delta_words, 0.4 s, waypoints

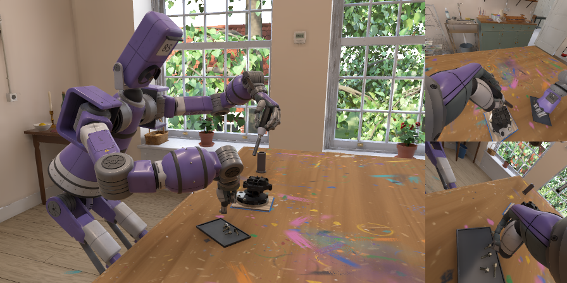R 32 453 974, 0 100 0, 7 0 100, 0, tips 18 40 106, 19 54 107, 6 45 63, -10 43 55. L 177 219 1191, -35 79 -50, -88 -10 46, 21, tips 16 -29 125, 24 -63 125, 7 -66 125, -10 -44 56. Base. Camera 1256, 0 22 97, 100 1 0

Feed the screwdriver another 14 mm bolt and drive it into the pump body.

R right 8 up 10 away 13 tipaway 1 cw 17t500505497i501494497m500500501r500500500 L up 1 tipaway 0 close 15t501473490i499504499m498522489r500501500 B500500500
